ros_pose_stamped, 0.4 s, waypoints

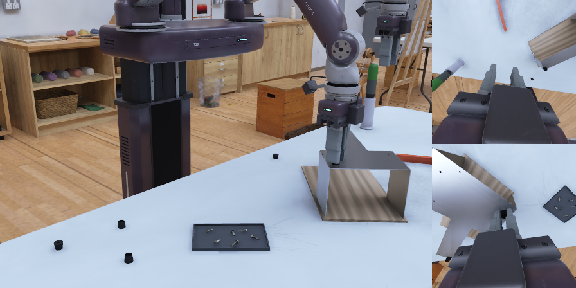R 537 -54 898, 1 0 -100, 1 -100 0, 14. L 429 374 1041, 1 0 -100, 1 -100 0, 34. Base. Camera 1001 -878 1231, -67 67 -32, 71 71 1
right_pose: {position: {x: 0.5369, y: -0.0536, z: 0.8984}, orientation: {x: 1.000, y: 0.005, z: 0.004, w: 0.002}}
right_gripper: {position: 0.0135}
left_pose: {position: {x: 0.4291, y: 0.3745, z: 1.0408}, orientation: {x: -1.000, y: -0.003, z: -0.004, w: 0.000}}
left_gripper: {position: 0.0342}
base: {forward: 0.0000, left: 0.0000, turn_left: 0.000}

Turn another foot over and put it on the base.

right_pose: {position: {x: 0.5367, y: -0.0541, z: 0.8975}, orientation: {x: 1.000, y: 0.005, z: 0.004, w: 0.001}}
right_gripper: {position: 0.0275}
left_pose: {position: {x: 0.4292, y: 0.3745, z: 1.0407}, orientation: {x: -1.000, y: -0.003, z: -0.004, w: 0.000}}
